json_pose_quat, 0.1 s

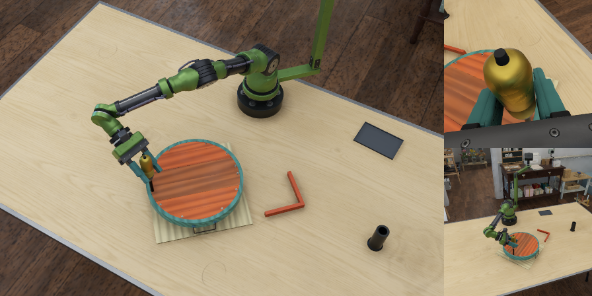R 326 -452 197, 75 43 -50, 50 -87 0, 40. Camera 1132 -463 1468, -54 15 -83, 28 96 -1
{"arm": {"position": [0.326, -0.452, 0.197], "rotation": [0.130, -0.838, -0.224, -0.480], "gripper": 0.040}}

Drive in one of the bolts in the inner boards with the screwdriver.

{"arm": {"position": [0.326, -0.453, 0.192], "rotation": [0.128, -0.837, -0.225, -0.482], "gripper": 0.000}}
